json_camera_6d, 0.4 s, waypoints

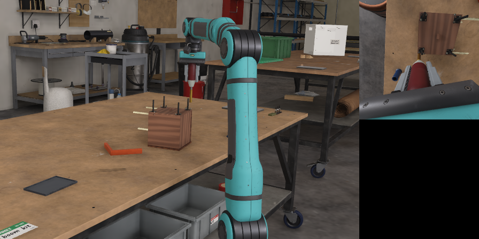R 53 -178 2078, -3 98 22, -99 -5 8, 35. Base. Camera 555, 3 -98 -21
{"arm": {"position": [0.053, -0.178, 2.078], "rotation": [-0.094, 0.214, -0.972, -0.995, -0.054, 0.084], "gripper": 0.035}, "base": [0.000, 0.000, 0.000]}

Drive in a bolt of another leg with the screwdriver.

{"arm": {"position": [0.055, -0.167, 2.083], "rotation": [-0.094, 0.202, -0.975, -0.995, -0.065, 0.082], "gripper": 0.000}, "base": [0.000, 0.000, 0.000]}
